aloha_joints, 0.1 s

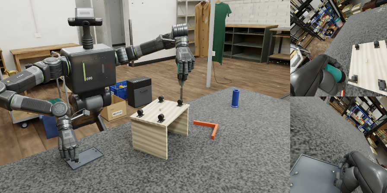R joints 80 65 -94 116 -146 62 -102, 502 -297 22, 6 -1 -100, 98 -18 6, 2, tips 18 35 107, 18 60 108, 6 43 74, -10 40 66, -21 39 60. L joints 120 44 -95 80 99 -67 7, 604 214 308, -1 1 -100, -87 50 1, 29, tips 15 -20 124, 25 -63 126, 6 -64 125, -10 -43 56, -22 -42 51. Torso joints 218. Base. Camera 1336 -492 600, -77 53 -35, 57 82 -4
[2.089, 0.764, -1.663, 1.388, 1.736, -1.177, 0.120, 0.30, 0.015, -0.020, 0.124, 0.025, -0.063, 0.126, 0.006, -0.064, 0.125, -0.010, -0.043, 0.056, -0.022, -0.042, 0.051, 1.397, 1.142, -1.636, 2.026, -2.544, 1.083, -1.772, 0.02, 0.018, 0.035, 0.107, 0.018, 0.060, 0.108, 0.006, 0.043, 0.074, -0.010, 0.040, 0.066, -0.021, 0.039, 0.060, 0.218, 0.000, 0.000, 0.000]

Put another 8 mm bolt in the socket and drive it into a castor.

[2.089, 0.764, -1.662, 1.388, 1.737, -1.177, 0.120, 0.15, 0.018, -0.047, 0.116, 0.022, -0.051, 0.122, 0.006, -0.053, 0.120, -0.010, -0.043, 0.056, -0.021, -0.041, 0.051, 1.397, 1.143, -1.636, 2.026, -2.544, 1.082, -1.772, 0.02, 0.017, 0.035, 0.107, 0.018, 0.060, 0.108, 0.006, 0.044, 0.074, -0.010, 0.040, 0.066, -0.021, 0.039, 0.059, 0.218, 0.000, 0.000, 0.000]
